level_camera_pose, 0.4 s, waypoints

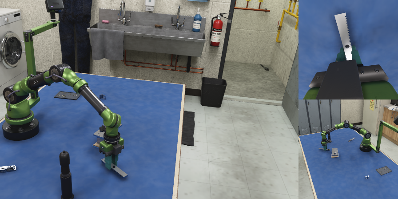R -113 809 1049, -1 100 1, -71 0 -71, 23. Camera 832, 3 42 91, 100 -6 0
R472702512499600501429500429023

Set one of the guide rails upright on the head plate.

R472701512499600501429500429000
